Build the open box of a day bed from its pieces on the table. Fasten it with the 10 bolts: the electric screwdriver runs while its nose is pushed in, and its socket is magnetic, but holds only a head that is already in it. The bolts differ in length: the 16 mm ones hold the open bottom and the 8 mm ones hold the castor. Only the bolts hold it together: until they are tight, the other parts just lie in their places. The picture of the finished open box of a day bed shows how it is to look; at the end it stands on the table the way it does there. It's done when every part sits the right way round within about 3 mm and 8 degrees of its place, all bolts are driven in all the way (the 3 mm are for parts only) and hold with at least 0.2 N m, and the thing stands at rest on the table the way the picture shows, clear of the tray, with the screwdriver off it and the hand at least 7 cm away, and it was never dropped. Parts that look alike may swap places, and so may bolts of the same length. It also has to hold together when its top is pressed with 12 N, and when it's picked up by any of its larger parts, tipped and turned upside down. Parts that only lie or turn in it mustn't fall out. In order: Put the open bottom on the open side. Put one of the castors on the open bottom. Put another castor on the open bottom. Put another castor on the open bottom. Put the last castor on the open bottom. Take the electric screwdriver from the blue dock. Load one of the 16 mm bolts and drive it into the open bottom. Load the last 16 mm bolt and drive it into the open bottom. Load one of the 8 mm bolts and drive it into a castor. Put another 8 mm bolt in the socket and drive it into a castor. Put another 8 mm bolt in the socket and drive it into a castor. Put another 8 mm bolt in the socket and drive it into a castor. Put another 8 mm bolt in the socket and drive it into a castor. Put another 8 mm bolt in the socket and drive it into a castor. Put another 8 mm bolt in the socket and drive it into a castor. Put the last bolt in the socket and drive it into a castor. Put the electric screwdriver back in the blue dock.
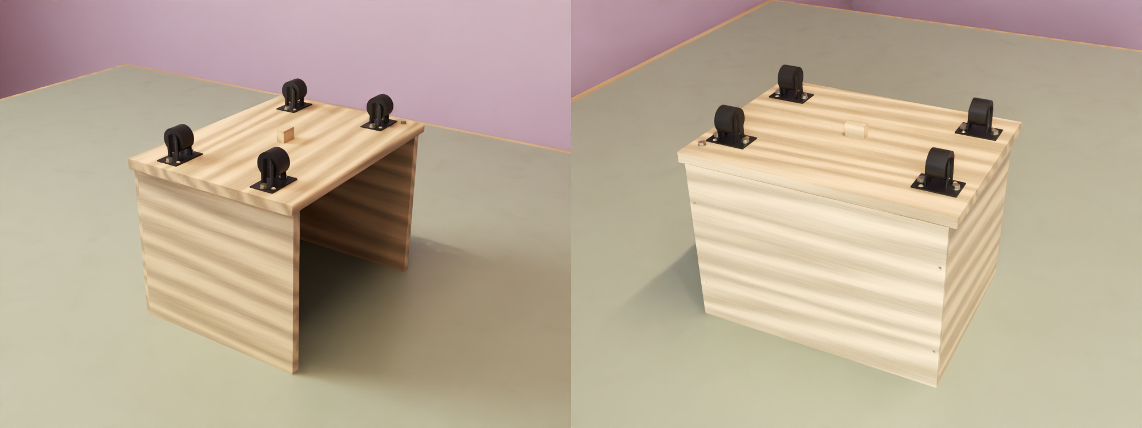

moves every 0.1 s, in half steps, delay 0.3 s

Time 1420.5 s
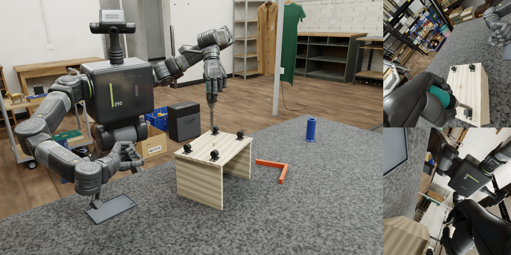C521 R456607466587519546454493589002t517535607i518560608m506544574r490540566l479539559e369587469 L518579515503600499492501600028t515480624i524437625m507437625r489457556l478458551e534529608

hold
Lt502474493
hold
hold
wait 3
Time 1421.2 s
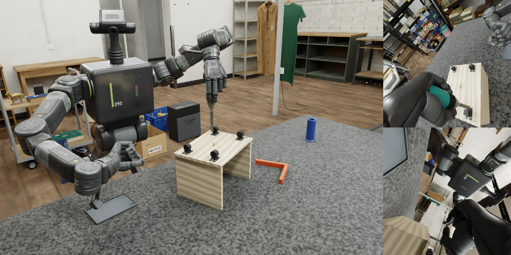C521 R456607466587519546454493589002t517535607i518560608m506544574r490540566l479539559e369587469 L518579515503600499492501600028t515480624i524437625m507437625r489457556l478458551e534529608

hold
hold
hold
hold
L501498506
L506500509
L506500509
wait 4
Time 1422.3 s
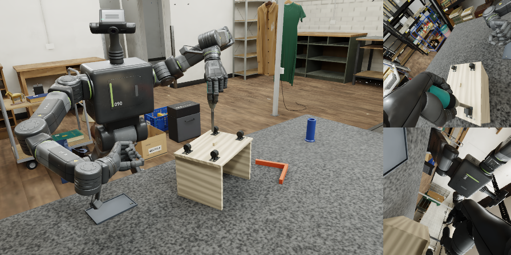C521 R456607466587519546454493589002t517535607i518560608m506544574r490540566l479539559e369587469 L519580516503600499492501600028t516479624i524437625m507437625r489457556l478458551e534530609

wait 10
L498498502
L500498502
L500500502
L502500502t501475493
L500502502
L498504502e498496498
L498506502
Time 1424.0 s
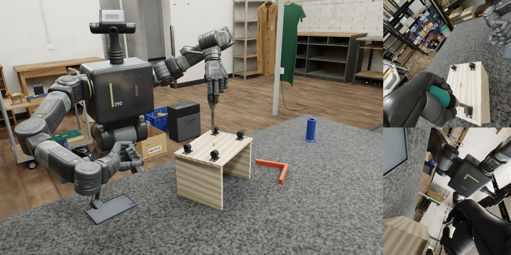C521 R456607466587519546455493589002t517535607i518560608m506544574r490540566l479539559e369587469 L519580516503600499492501600028t516479624i524437625m507437625r489457556l478458551e535530609

L498508500
hold
L498496502
hold
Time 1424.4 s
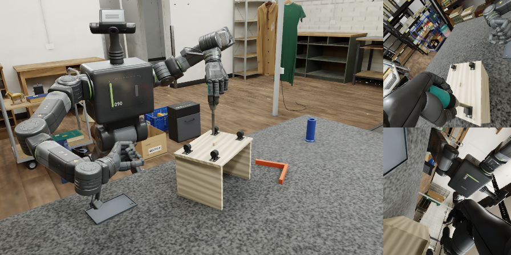C521 R456607466587519546454493589002t517535607i518560608m506544574r490540566l479539559e369588469 L519582515503600499492501600028t516479624i524437625m507437625r489457556l478458551e534530609

hold
hold
hold
hold
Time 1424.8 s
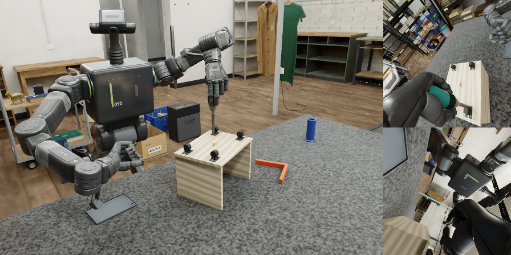C521 R456607466587519546455493589002t517535607i518560608m506544574r490540566l479539559e369588469 L519582515503600499492501600028t516479624i524437625m507437625r489457556l478458551e535530609

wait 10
L498500502
L498504502
L498506502
L498508502
hold
hold
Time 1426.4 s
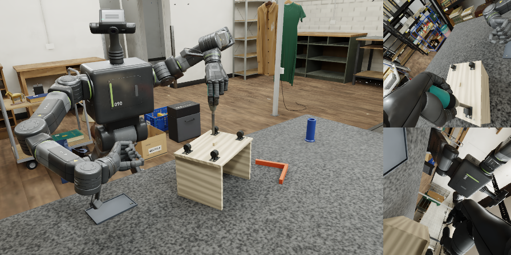C521 R456607466587519546455493589002t517535607i518560608m506544574r490540566l479539559e369587469 L519582515503600499492501600028t516479624i524437625m507437625r489457556l478458551e535530609

hold
hold
hold
Le517534494
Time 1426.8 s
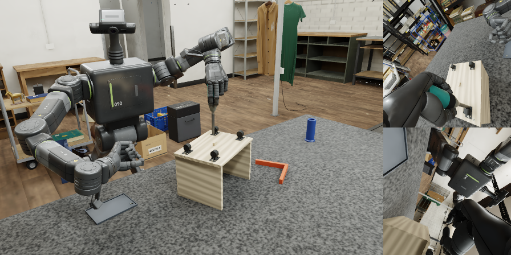C521 R456607466587519546455493589002t517535607i518560608m506544574r490540566l479539559e369588469 L519583515503600499492501600027t516479624i524437625m507437625r489457556l478458551e535530609

L499506504
L501508504
hold
hold
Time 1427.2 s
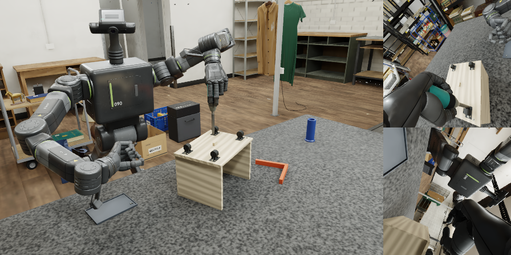C521 R456607466587519546455493589002t517535607i518560608m506544574r490540566l479539559e369587469 L519583515504600499492501600027t515479624i524437625m507437625r489457556l478458551e535531609

L498508502
L500508502502500500500
hold
hold
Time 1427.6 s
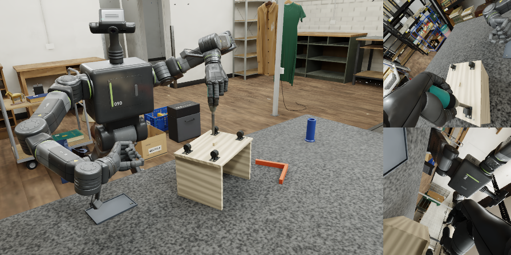C521 R456607466587519546454493589002t517535607i518560608m506544574r490540566l479539559e370587470 L519583515503600499492501600027t515479624i524437625m507437625r489457556l478458551e537534608

L499508504
hold
hold
hold
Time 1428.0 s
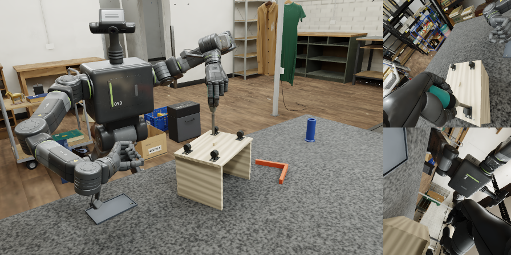C521 R456607466587519546455493589002t517535607i518560608m506544574r490540566l479539559e370587470 L519583515503600499492501600027t516479624i524437625m507437625r489457556l478458551e537534608

hold
L500508502
hold
hold
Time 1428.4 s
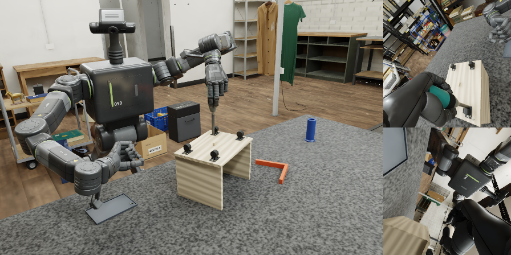C521 R456607466587519546455493589002t517535607i518560608m506544574r490540566l479539559e370587470 L519583515504600499492501600027t516479624i524437625m507437625r489457556l478458551e537534608

L499508504
hold
hold
Lm499510495
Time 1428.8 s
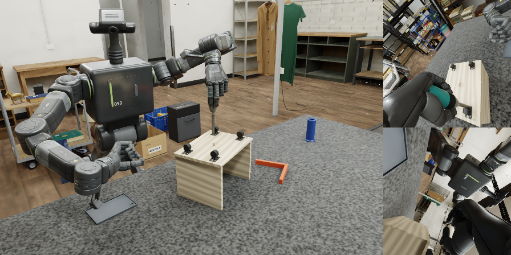C521 R456607466587519546454493589002t517535607i518560608m506544574r490540566l479539559e370587470 L519583515503600499492501600027t516479624i524437625m507437625r489457556l478458551e537534608

hold
L501508504
hold
Lt500475493
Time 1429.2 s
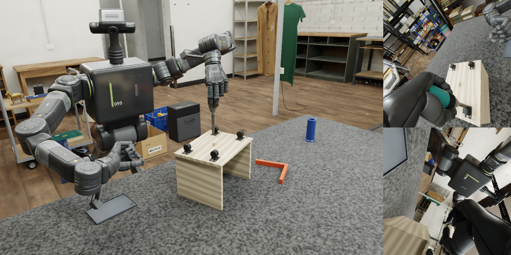C521 R456607466587519546455493589002t517535607i518560608m506544574r490540566l479539559e370587470 L519583515504600499492501600027t516479624i524437625m506437625r489457556l478458551e537534608

L500508502
hold
Li497511497
L499508504
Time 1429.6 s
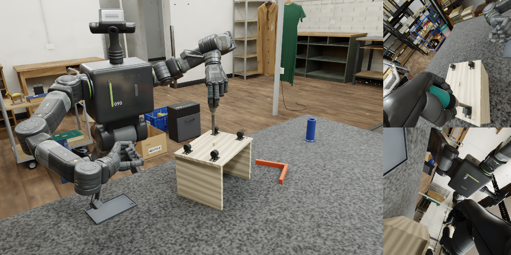C521 R456607466587519546454493589002t517535607i518560608m506544574r490540566l479539559e370587470 L519584515503600499492501600027t515479624i524437625m506437625r489457556l478458551e537535608

hold
Lm500510496
hold
L501508504
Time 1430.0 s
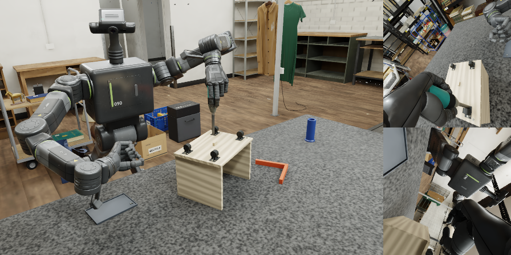C521 R456607466587519546455493589002t517535607i518560608m506544574r490540566l479539559e370587470 L519584515503600499491501600028t517479624i523436625m506437625r489458556l478458551e537535608

L501506504
L499500504t499475493
L497492505
L497488505
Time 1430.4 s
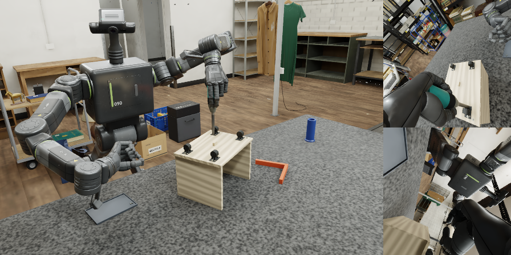C521 R456607466587519546454493589002t517535607i518560608m506544574r490540566l479539559e370587470 L519584515503600499492501600028t516479624i523437625m506437625r489457556l478458551e537535608

L495488505
Li499512496
L497488505
Lt499475493
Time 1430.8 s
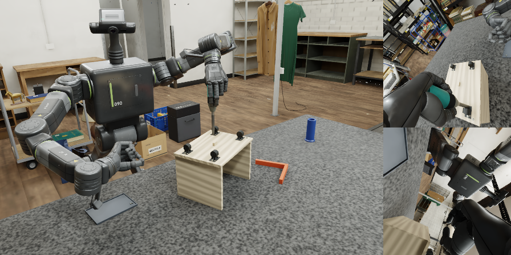C521 R456607466587519546455493589002t517535607i518560608m506544574r490540566l479539559e370587470 L519583516503600500492501600028t516479624i523436625m506437625r489457556l478458551e537534608

hold
L498494500
hold
hold
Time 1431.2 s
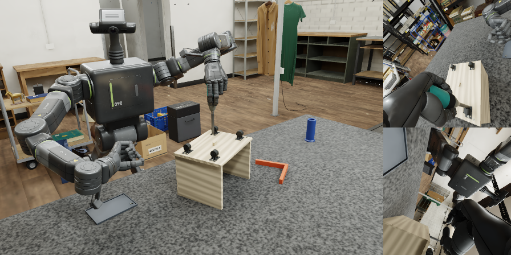C521 R456607466587519546454493589002t517535607i518560608m506544574r490540566l479539559e369587469 L519582516504600499492501600028t515479624i524437625m506437625r489457556l478458551e537534609

hold
hold
hold
hold
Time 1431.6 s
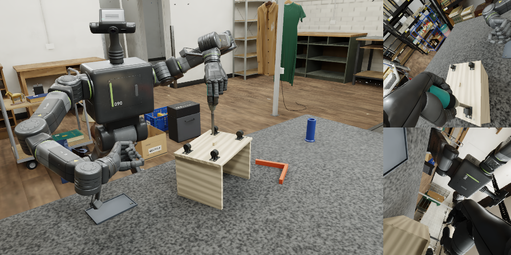C521 R456607466587519546454493589002t517535607i518560608m506544574r490540566l479539559e369587470 L519582516503600500492501600028t515479624i524437625m506437625r489457556l478458551e537534608

L496490499
L493482495
L493470495
L496462499
L498458502
L498462502t499475493
L498474502
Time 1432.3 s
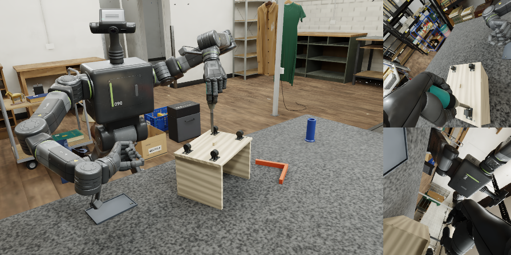C521 R456607466587519546455493589002t517535607i518560608m506544574r490540566l479539559e369587470 L518579515504600500492501600028t515479624i524437625m506437625r489457556l478458551e536533607

hold
hold
hold
hold
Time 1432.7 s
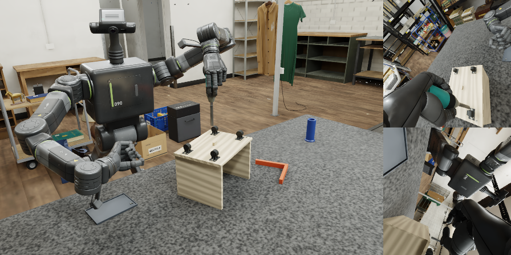C521 R456607466587519546454493589002t517535607i518560608m506544574r490540566l479539559e369587470 L518573515503600500492501600028t515479624i524437625m506437625r489457556l478458551e535531607

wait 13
Lt498475493
hold
hold
Lt499475493
hold
hold
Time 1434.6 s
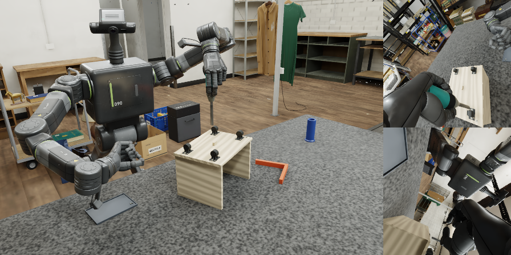C521 R456607466587519546455493589002t517535607i518560608m506544574r490540566l479539559e369587470 L518573515503600500492501600028t515479624i524437625m507437625r489457556l478458551e535531607

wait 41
Lm500510496
hold
hold
hold
Lt500475493
R498498502498498500500i500499500
R498500500492496500500t500502498i500497498m500500499r500500499l500500499
R498502500484492502500t501504498i501495498m500500497r500500497l500500497
R496506499472484502500t501506497i501494497
R494510499464478502500t500503499i500497499m500500497r500500497l501500497
R493510497457474501500t500503499i500497499m500500497r500500497l501501498
R493512497455474502500m500500497r500500497l501501498
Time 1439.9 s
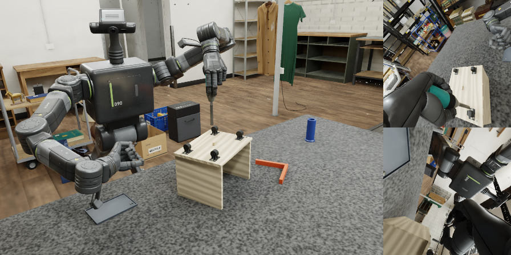C521 R456608466585522547452497588000t518537605i519557607m506543573r490540565l479540558e370586469 L518573515503600500492501600028t515479624i524437625m507437625r489457556l478458551e535531607

R493510497455472500500t500503499i500497499m500500497r500500497l500500498
R494512499455468500500m500500497r500501497l500500498
R496510499456468498500t500503499i500497499m500500497l500500498
R496512499456466498500m500500497r500501498l500501498
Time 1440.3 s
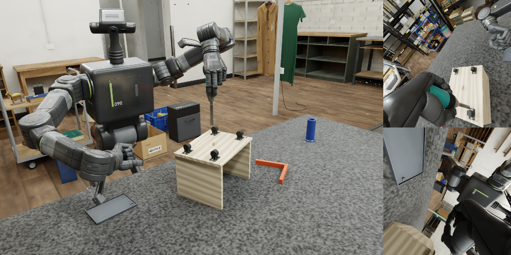C521 R455610466577535553439518577000t518541604i519553605m506543568r490540561l479540555e375581468 L518573515503600500492501600028t515479624i524437625m507437625r489457556l478458551e535531607

R494514499458466497500t500503499m500501498r500501498
R494514499460464497500t500504499m500501498l500501499
R494516499460464497500r500501499l500501499
R496518499462462496500i501497499m500501499r499501499
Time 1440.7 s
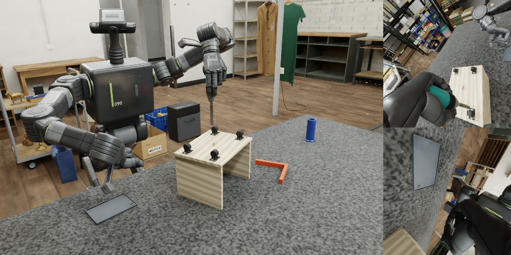C521 R453614466567550555426539555000t518541604i519553606m506544565r490541558l479541552e378575468 L518573515503600500492501600028t515479624i524437625m507437625r489457556l478458551e535531607

R494520499462462496500i501496499r499501499
R494520499464460496500t501504498r500501499
R494518499466460495500
R496518499468460495500i500496498
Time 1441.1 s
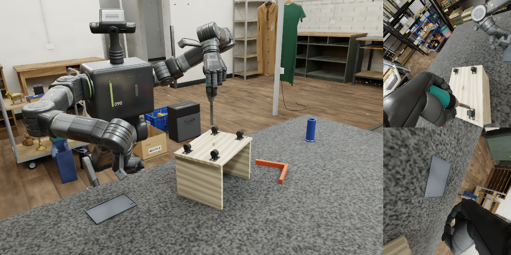C521 R452618466554563555417551523000t518542605i519553606m506545563r490542556l478542551e379571468 L518573515503600500492501600028t515479624i524437625m507437625r489457556l478458551e535531607

R496518499468460495500
R494520499469458497500
R494520501469458497500e498484498
R494520501469456497500 Le497494503
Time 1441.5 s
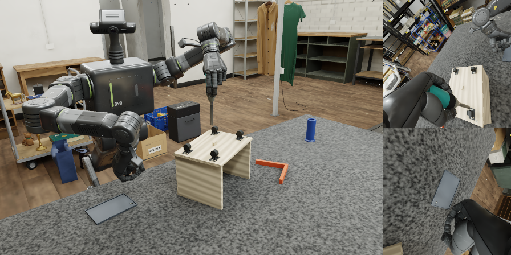C521 R450623466542574552417555489000t518541605i520552606m506545563r490543556l478542551e379569468 L518573515503600500492501600028t515479624i524437625m507437625r489457556l478458551e535531607

R494518501469456497500
R494518501470454496500
R493520504470454496500
R493522504471454498500
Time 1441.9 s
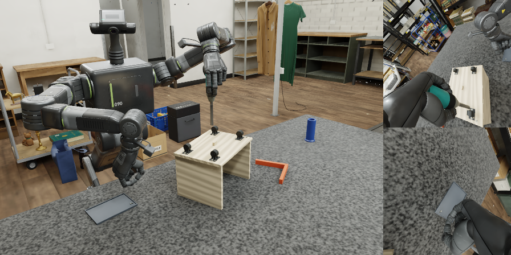C521 R448628466530584546426551455000t518541605i519552606m506545563r490543556l478542551e379567467 L518573515503600500492500600028t515479624i524437625m507437625r489457556l478458551e535531607

R495520503473454498500
R494520501473454498500
R494518501473454498500
R492520502471454500500
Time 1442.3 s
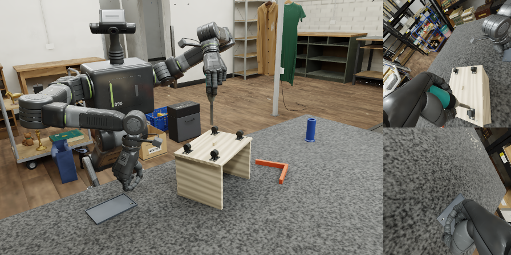C521 R446633466518591536446540426000t518541605i519552606m506545563r490543556l478542551e377565467 L518573515503600500492501600028t515479624i524437625m507437625r489457556l478458551e535530607

R493522504473454500500
R491526504473454500500
R490530502473454500500
R492534502475456499500
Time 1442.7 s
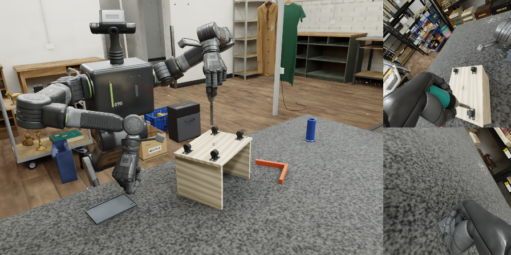C521 R445638465510597524472526407000t518541605i519552606m506545563r490543556l478542551e375565467 L518573515503600500492501600028t515479624i524437625m507437625r489457556l478458551e535530607

R495534503482466500500
R497530503487478499500
R498526502492488500500
R498522502
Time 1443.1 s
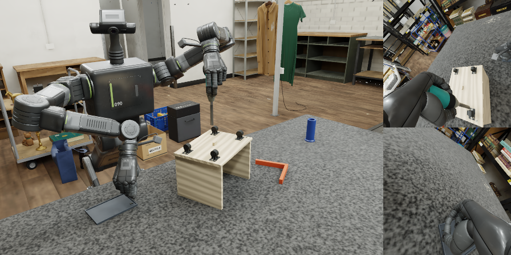C521 R443644464504600509502509400000t518541605i519552606m506545563r490543556l478542551e372567467 L518573515503600500492501600028t515479624i524437625m507437625r489457556l478458551e535530607

R498516502
R498508500
hold
hold
